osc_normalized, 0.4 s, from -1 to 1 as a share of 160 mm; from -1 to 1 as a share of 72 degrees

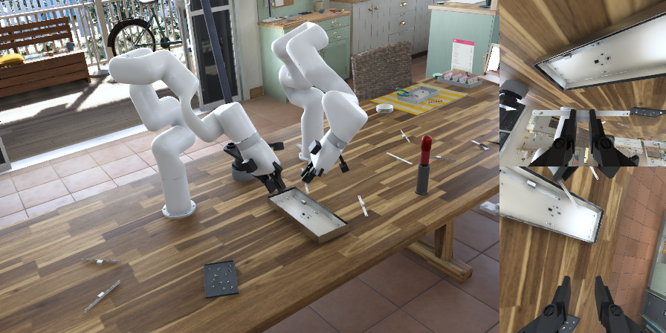R 449 -154 210, 35 28 -89, 89 19 41, 34. L 403 20 163, -40 -44 -81, 85 -50 -15, 17. Camera 1476 -857 920, -76 46 -46, 55 83 -8

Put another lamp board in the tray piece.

[0.095, -0.489, -0.059, 0.023, 0.097, -0.374, 0.24, -0.230, -0.052, -0.259, 0.280, -0.153, 0.211, 0.79]
